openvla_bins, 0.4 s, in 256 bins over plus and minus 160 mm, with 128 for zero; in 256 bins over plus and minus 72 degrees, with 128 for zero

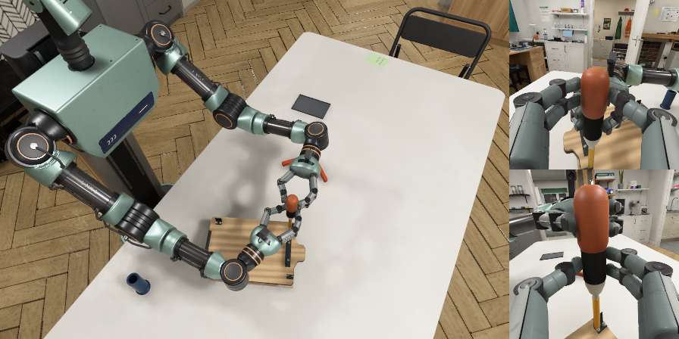R 102 122 963, 66 -66 36, 75 53 -39, 23, tips 0 -20 144, 12 20 146, -12 19 146. L 106 87 927, -37 81 -46, -93 -28 25, 27, tips 0 23 144, 12 -21 146, -12 -21 146. Base. Camera 1088, -5 -56 -83

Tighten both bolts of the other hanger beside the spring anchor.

129 130 129 128 128 128 16 128 128 128 128 128 128 128 128 128 127 129 131 128 128 128 25 128 128 128 128 128 128 128 128 128 128 128 128
